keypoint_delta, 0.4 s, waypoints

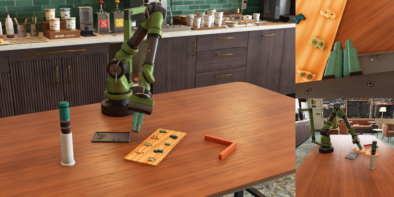R -48 543 1345, -19 78 -60, -97 -24 0, 6. Camera 605, 0 30 95, 100 0 0

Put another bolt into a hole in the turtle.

R565534558459415437472422450
